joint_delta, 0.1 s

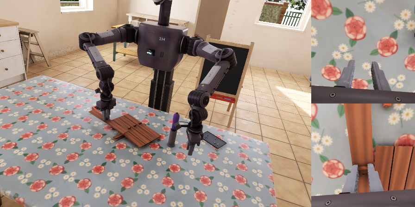R joints 82 32 -107 91 -69 -7 75, 476 -139 77, 0 0 -100, -96 28 0, 17. L joints 97 47 -128 71 -59 15 -130, 544 388 101, 0 0 -100, -92 -39 0, 31. Torso joints 765. Base. Camera 1414 464 781, -84 -28 -46, -37 92 12

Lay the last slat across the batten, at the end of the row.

R498416504432498515545484 L501501500501500500500500 B500500500
